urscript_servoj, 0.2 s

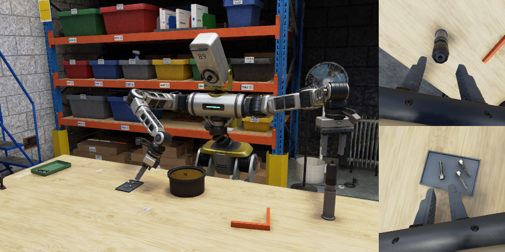R joints 104 21 -126 93 -102 84 139, 500 -208 58, 21 -52 -83, -92 -39 1, 21. L joints 118 60 -110 44 -84 103 13, 460 573 249, 0 0 -100, 50 -86 0, 50. Torso joints 324. Base. Camera 1634 596 602, -88 -42 -23, -43 90 -3
servoj([1.8167, 0.3666, -2.2065, 1.6243, -1.7801, 1.4609, 2.4287]) # right
rq_move(206) # right
servoj([2.0585, 1.0472, -1.9122, 0.7718, -1.4662, 1.8037, 0.2258]) # left
rq_move(140) # left
set_torso([0.324])
set_base([0.000, 0.000, 0.0000])

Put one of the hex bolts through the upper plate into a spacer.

servoj([1.7879, 0.3778, -2.2072, 1.6015, -1.8262, 1.4920, 2.4501]) # right
servoj([2.0613, 1.0444, -1.9118, 0.7685, -1.4670, 1.8067, 0.2244]) # left
set_torso([0.323])
